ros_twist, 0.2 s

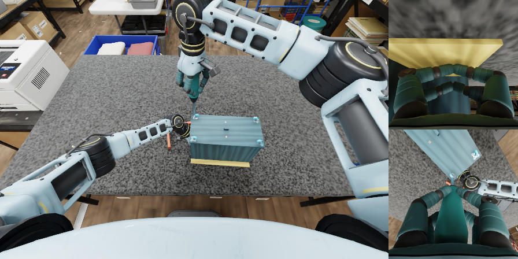R 505 5 1097, 2 1 -100, -70 72 -1, 6, tips 22 -10 128, 19 12 129, -19 5 127, -19 -8 128. L 465 -61 773, -5 -66 -75, 100 -7 0, 0, tips 19 6 106, 19 -6 106, -19 -6 108, -19 5 108. Base. Head 0 58. Camera 120 0 1459, 53 0 -85, 0 -100 0

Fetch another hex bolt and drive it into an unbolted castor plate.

right_twist: {linear: {x: -0.003, y: 0.000, z: -0.005}, angular: {x: 0.00, y: 0.00, z: 0.00}}
right_gripper: {position: 0.000}
right_thumb: {thumb_x: 0.000, thumb_y: 0.000, thumb_z: 0.000}
right_index: {index_x: 0.000, index_y: 0.000, index_z: 0.000}
right_middle: {middle_x: 0.000, middle_y: 0.000, middle_z: 0.000}
right_ring: {ring_x: 0.000, ring_y: 0.000, ring_z: 0.000}
left_twist: {linear: {x: 0.000, y: 0.000, z: 0.000}, angular: {x: 0.00, y: 0.00, z: 0.00}}
left_gripper: {position: 0.000}
left_thumb: {thumb_x: 0.000, thumb_y: 0.000, thumb_z: 0.000}
left_index: {index_x: 0.000, index_y: 0.000, index_z: 0.000}
left_middle: {middle_x: 0.000, middle_y: 0.000, middle_z: 0.000}
left_ring: {ring_x: 0.000, ring_y: 0.000, ring_z: 0.000}
cmd_vel: {linear: {x: 0.000, y: 0.000}, angular: {z: 0.00}}
head: {pan: 0.00, tilt: 0.00}
